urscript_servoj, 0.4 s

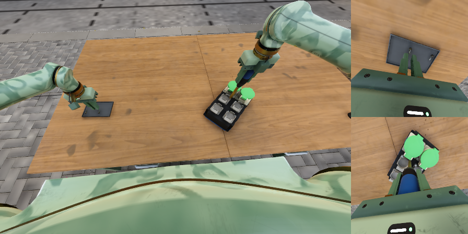R joints 82 61 -74 104 119 -113 79, 484 -327 189, 3 0 -100, 0 -100 0, 36. L joints 79 58 -93 85 -122 82 -173, 499 381 45, 0 -1 -100, -2 100 -1, 9. Torso joints 306. Base. Camera 141 -5 561, 45 -4 -89, -9 -100 0
servoj([1.4375, 1.0575, -1.2934, 1.8184, 2.0697, -1.9688, 1.3827]) # right
rq_move(171) # right
servoj([1.3777, 1.0064, -1.6313, 1.4889, -2.1305, 1.4345, -3.0232]) # left
rq_move(234) # left
set_torso([0.306])
set_base([0.000, 0.000, 0.0000])

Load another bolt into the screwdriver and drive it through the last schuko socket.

servoj([1.4246, 1.0574, -1.2922, 1.8130, 2.0615, -1.9550, 1.3697]) # right
rq_move(194) # right
servoj([1.3793, 1.0053, -1.6314, 1.4880, -2.1305, 1.4362, -3.0237]) # left
rq_move(233) # left
